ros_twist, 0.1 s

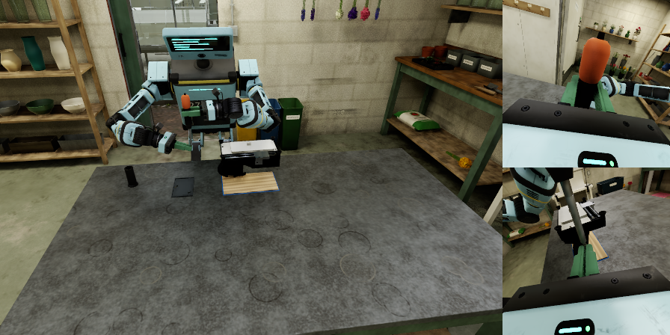R 588 -72 967, 16 96 -24, 99 -17 0, 2. L 591 -71 1135, 10 -100 0, -100 -10 0, 29. Base. Camera 1752 76 1593, -84 9 -54, 11 99 0

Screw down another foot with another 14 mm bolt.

right_twist: {linear: {x: 0.001, y: 0.001, z: 0.017}, angular: {x: 0.00, y: 0.00, z: 0.00}}
right_gripper: {position: 0.000}
left_twist: {linear: {x: 0.000, y: 0.000, z: 0.000}, angular: {x: 0.00, y: 0.00, z: 0.00}}
left_gripper: {position: 0.001}
cmd_vel: {linear: {x: 0.000, y: 0.000}, angular: {z: 0.00}}
